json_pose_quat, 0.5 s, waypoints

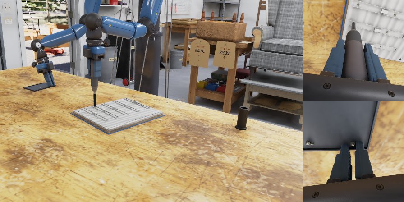R 407 -307 780, -8 33 -94, -97 -26 -1, 12. L 520 153 938, 0 0 -100, 14 99 0, 31. Base. Camera 1426 1058 1244, -79 -52 -32, -56 83 5
{"right": {"position": [0.407, -0.307, 0.780], "rotation": [0.107, -0.781, 0.600, 0.134], "gripper": 0.012}, "left": {"position": [0.520, 0.153, 0.938], "rotation": [0.000, -0.069, -0.998, 0.002], "gripper": 0.031}, "base": [0.000, 0.000, 0.000]}

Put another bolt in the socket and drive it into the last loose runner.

{"right": {"position": [0.407, -0.306, 0.780], "gripper": 0.005}, "left": {"gripper": 0.000}}
